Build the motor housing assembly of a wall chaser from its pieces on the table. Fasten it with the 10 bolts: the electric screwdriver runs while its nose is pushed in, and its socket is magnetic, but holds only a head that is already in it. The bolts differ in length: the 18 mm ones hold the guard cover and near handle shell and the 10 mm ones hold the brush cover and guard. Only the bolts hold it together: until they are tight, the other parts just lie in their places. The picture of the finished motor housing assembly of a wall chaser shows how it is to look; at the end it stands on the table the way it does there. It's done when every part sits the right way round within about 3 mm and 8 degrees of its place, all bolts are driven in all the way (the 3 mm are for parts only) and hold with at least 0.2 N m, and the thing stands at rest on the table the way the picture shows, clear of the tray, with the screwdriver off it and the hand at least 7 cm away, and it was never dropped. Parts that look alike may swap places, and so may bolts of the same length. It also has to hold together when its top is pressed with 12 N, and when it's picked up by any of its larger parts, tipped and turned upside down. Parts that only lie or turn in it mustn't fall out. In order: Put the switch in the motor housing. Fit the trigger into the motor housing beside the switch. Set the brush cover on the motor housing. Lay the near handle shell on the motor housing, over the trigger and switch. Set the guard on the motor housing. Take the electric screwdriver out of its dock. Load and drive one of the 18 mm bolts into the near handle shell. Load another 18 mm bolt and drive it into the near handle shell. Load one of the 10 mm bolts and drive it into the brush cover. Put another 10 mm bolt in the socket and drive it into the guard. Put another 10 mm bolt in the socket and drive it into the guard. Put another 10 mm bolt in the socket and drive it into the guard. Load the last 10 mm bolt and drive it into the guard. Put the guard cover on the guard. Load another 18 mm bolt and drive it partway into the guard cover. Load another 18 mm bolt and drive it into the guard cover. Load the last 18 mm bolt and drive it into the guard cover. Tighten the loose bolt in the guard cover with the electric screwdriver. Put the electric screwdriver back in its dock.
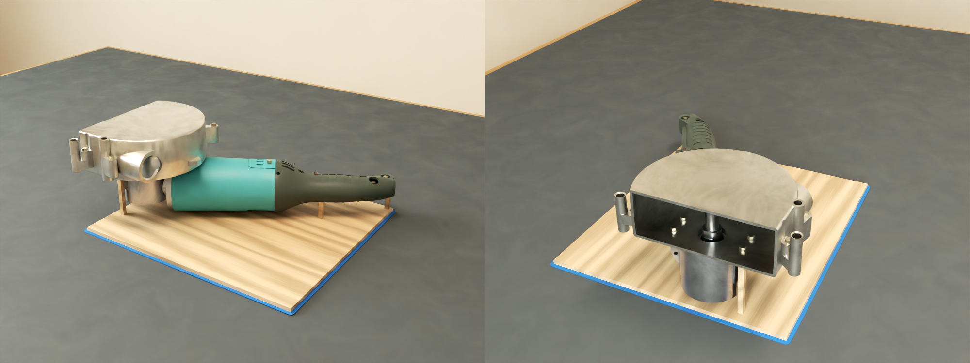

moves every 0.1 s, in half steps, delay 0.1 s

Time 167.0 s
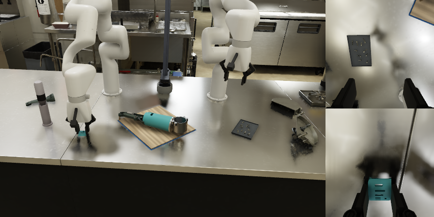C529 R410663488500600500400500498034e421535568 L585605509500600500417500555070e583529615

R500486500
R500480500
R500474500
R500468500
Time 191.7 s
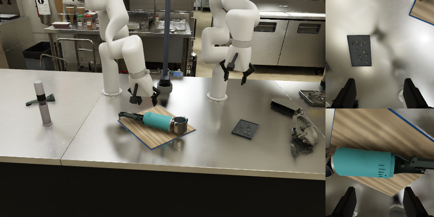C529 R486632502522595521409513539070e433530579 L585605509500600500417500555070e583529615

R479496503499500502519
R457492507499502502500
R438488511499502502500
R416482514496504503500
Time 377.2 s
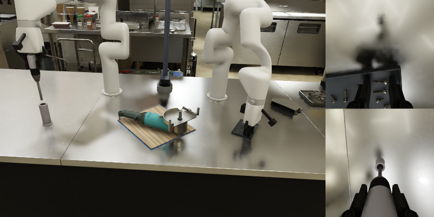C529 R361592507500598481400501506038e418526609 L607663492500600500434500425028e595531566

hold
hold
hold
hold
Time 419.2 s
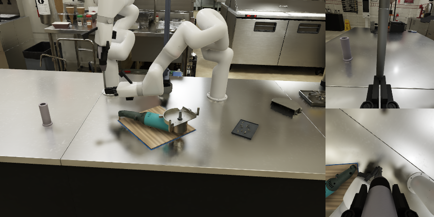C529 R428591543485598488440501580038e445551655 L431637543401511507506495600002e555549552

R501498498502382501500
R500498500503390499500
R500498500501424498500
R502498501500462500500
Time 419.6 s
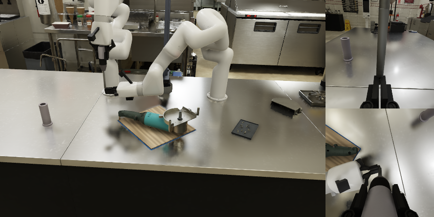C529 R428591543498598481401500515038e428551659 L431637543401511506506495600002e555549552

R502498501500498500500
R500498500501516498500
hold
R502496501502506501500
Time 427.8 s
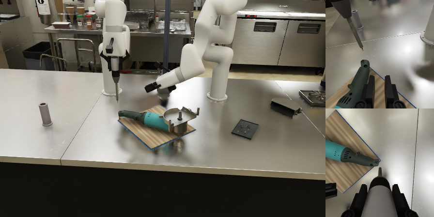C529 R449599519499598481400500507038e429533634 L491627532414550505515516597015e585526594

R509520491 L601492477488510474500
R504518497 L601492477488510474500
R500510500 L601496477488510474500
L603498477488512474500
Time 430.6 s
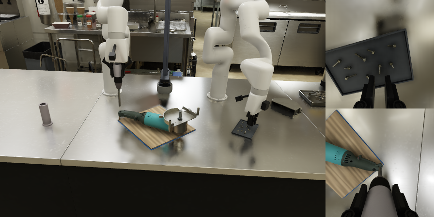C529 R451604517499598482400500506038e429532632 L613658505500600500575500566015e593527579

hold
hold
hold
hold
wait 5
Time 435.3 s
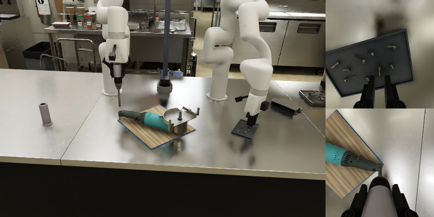C529 R451605517499598482400500506038e429532632 L613658505500600500575500566015e593527579

R500508500
R500508500
R500506500
R500508500
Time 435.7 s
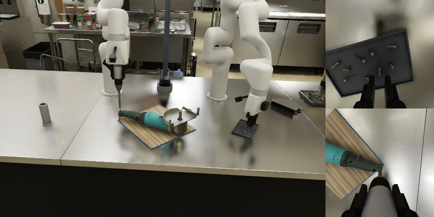C529 R451607517499598482400500506038e429532632 L613658505500600500575500566015e593527579

R500506500
R500506500
R500504500
R500504500
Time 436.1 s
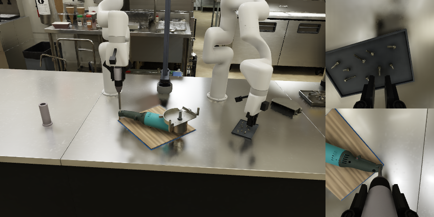C529 R451608517499598481400500506038e429531632 L613658505500600500575500566015e593527579

R500504500
R500504500
R500506500
R500508500
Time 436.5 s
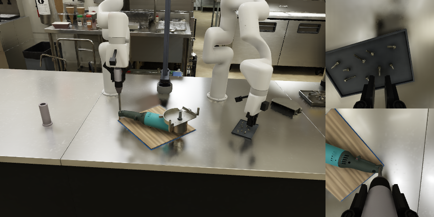C529 R451610517499598482400500506038e429531631 L613658505500600500575500566015e593527579

R502508501
R502508501
R500510500
R500498500
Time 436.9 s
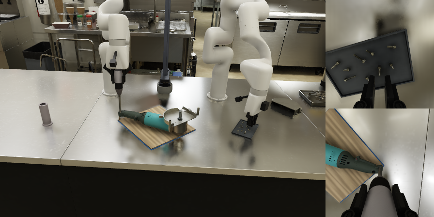C529 R451611517499598482400500506038e429531630 L613658505500600500575500566015e593527579

hold
R499498502
hold
hold
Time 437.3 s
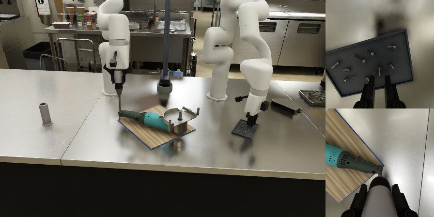C529 R451611517499598481400500506038e429531631 L613658505500600500575500566015e593527579

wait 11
R500500500
R500504500
R499508502
R499510502
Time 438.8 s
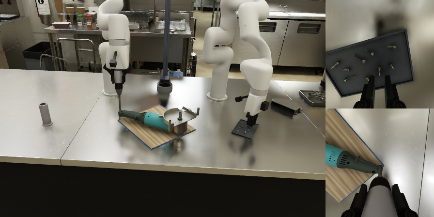C529 R451612517499598482400500506038e429531631 L613658505500600500575500566015e593527579

R501510503
R501510503
hold
R498510504
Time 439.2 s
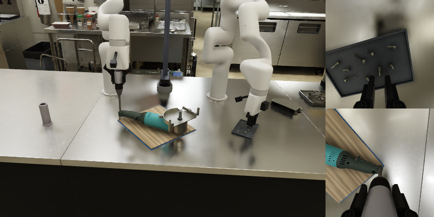C529 R451612517499598481400500506038e429531631 L613658505500600500575500566015e593527579

hold
R498512504
hold
hold
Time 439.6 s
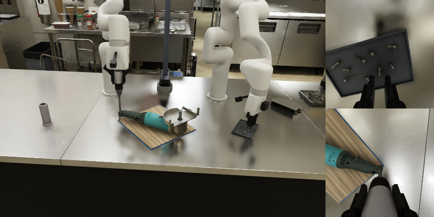C529 R451612517499598481400500506038e429531631 L613658505500600500575500566015e593527579

hold
R499512502
hold
hold
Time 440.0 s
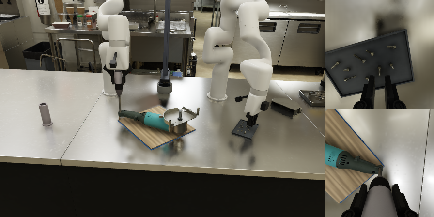C529 R451613517499598481400500506038e429531631 L613658505500600500575500566015e593527579

hold
hold
hold
R501512503
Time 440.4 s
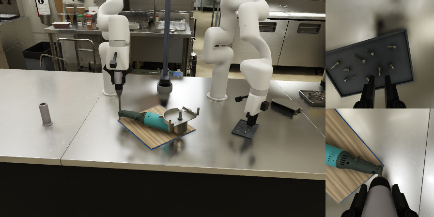C529 R451613517499598481400500506038e429531631 L613658505500600500575500566015e593527579

hold
hold
hold
hold
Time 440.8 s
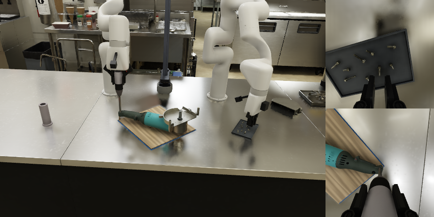C529 R451613517499598481400500506038e429531631 L613658505500600500575500566015e593527579

R498512504
hold
hold
hold
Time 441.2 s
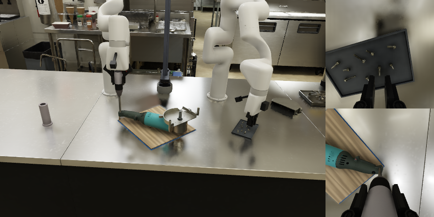C529 R451613517499598481400500506038e429531631 L613658505500600500575500566015e593527579

hold
hold
R499512502
hold
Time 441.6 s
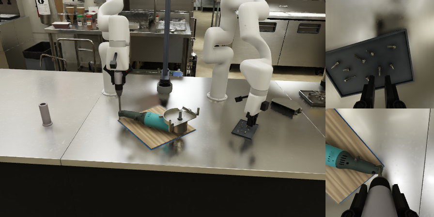C529 R451613517499598481400500506038e429531631 L613658505500600500575500566015e593527579

hold
hold
hold
R501512503
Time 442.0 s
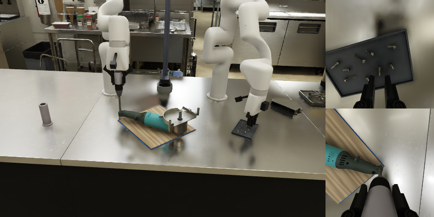C529 R451613517499598481400500506038e429531630 L613658505500600500575500566015e593527579

hold
hold
hold
R498512504
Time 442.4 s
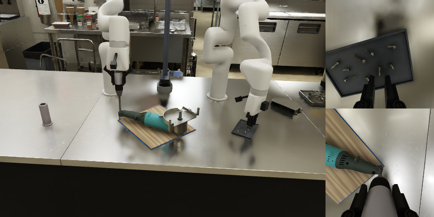C529 R451613517499598481400500506038e429531630 L613658505500600500575500566015e593527579

hold
hold
hold
hold
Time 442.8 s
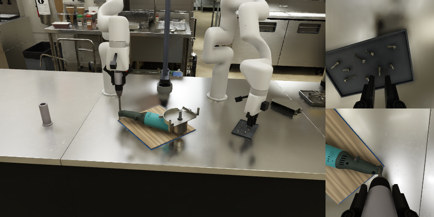C529 R451614517499598481400500506038e429531630 L613658505500600500575500566015e593527579

hold
hold
R499512502
hold
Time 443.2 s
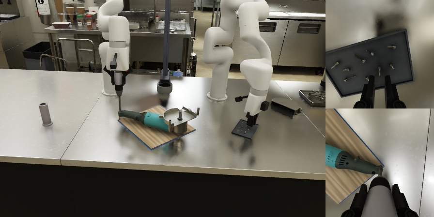C529 R451614517499598481400500506038e429531630 L613658505500600500575500566015e593527579

hold
hold
R500512504
hold
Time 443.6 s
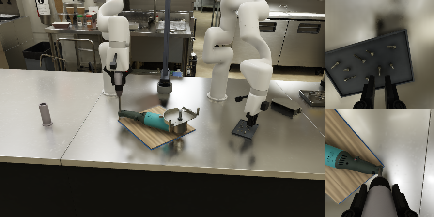C529 R451614517499598481400500506038e429531630 L613658505500600500575500566015e593527579

hold
hold
hold
hold
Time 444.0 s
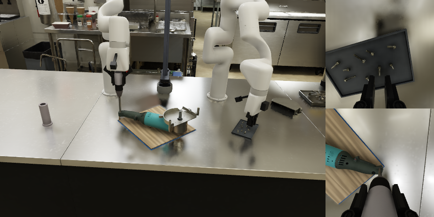C529 R451614517499598481400500506038e429531630 L613658505500600500575500566015e593527579

hold
hold
hold
Re477496492
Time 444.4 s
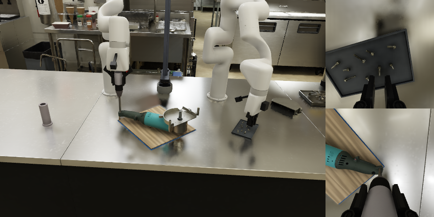C529 R451614517499598481400500506038e429531630 L613658505500600500575500566015e593527579

hold
hold
hold
hold
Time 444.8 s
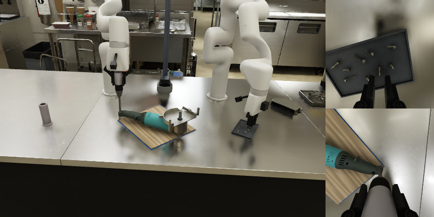C529 R451614517499598481400500506038e426531630 L613658505500600500575500566015e593527579

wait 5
R498510504
R498508504
R498504504
R501500503
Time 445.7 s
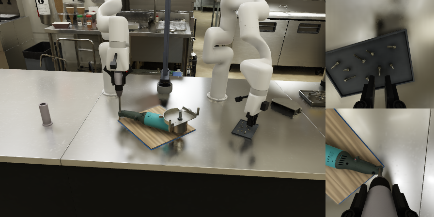C529 R451614517499598481400500506038e426531630 L613658505500600500575500566015e593527579

R499494502
R499490502
R499482502
R500472500
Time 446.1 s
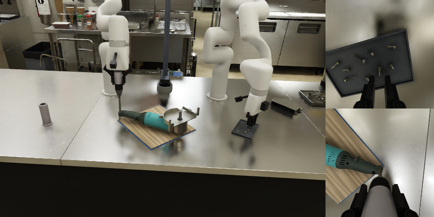C529 R451613517499598480400500506038e426531631 L613658505500600500575500566015e593527579

R500468500
R498474499
R500478500
R500484500
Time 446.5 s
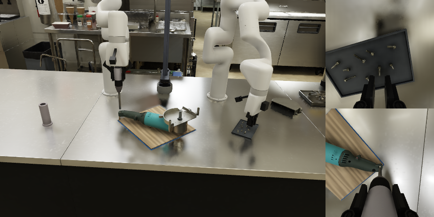C529 R451607518499598482400500506038e426531632 L613658505500600500575500566015e593527579

R500490500
hold
hold
hold
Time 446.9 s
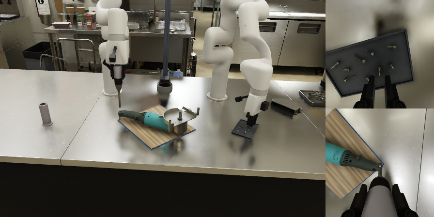C529 R451606518499598482400500506038e426531632 L613658505500600500575500566015e593527579

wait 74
L500500500498500499500
L500502500496500498496
L500502500497500496500
L500504500495500496500
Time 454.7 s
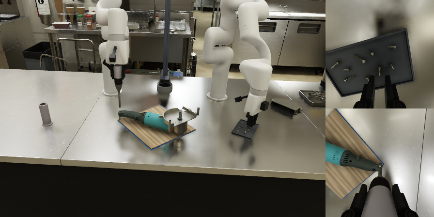C529 R451606518499598482400500506038e426531632 L613658505501600499575500566013e593527579

L498504499493500492500
L499506502493500492500
L498504499492500494500
L500506500494500495500
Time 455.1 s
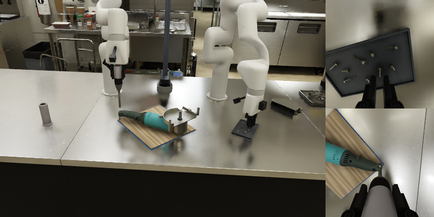C529 R451606518499598482400500506038e426531632 L613659504506600493575500566011e593527580

L499508502495500496500
L499508502
L500508500498500499500
L500510500
